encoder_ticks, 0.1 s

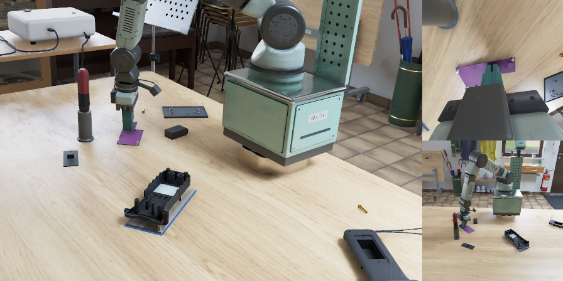R joints 40 55 -10 115 3 10 -6, 261 -362 791, -9 -10 -99, -67 -73 13, 3. Camera 1019 914 1405, -59 -70 -40, -78 63 6
2500,2672,1936,3353,2079,2164,1981,3

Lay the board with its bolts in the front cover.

2499,2665,1935,3356,2079,2168,1981,0
